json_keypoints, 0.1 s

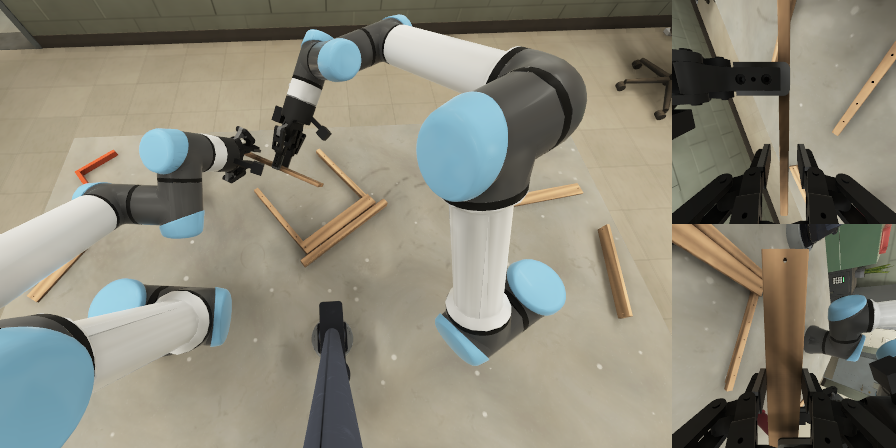R 413 104 202, -67 39 -64, -55 32 77, 37. L 428 184 203, 56 -32 -77, -66 39 -64, 30. Camera -97 -3 844, 45 -2 -89, -5 -100 0
{"right": {"points": [492.7, 57.9, 278.9, 428.4, 95.1, 180.4, 397.2, 113.6, 224.2]}, "left": {"points": [361.8, 222.6, 295.3, 412.0, 193.9, 187.3, 444.9, 174.8, 219.0]}}

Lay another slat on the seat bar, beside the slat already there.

{"right": {"points": [492.4, 57.7, 279.0, 425.5, 96.5, 184.3, 399.6, 111.8, 220.5]}, "left": {"points": [359.8, 223.7, 298.3, 410.0, 195.0, 190.3, 442.9, 175.9, 222.0]}}
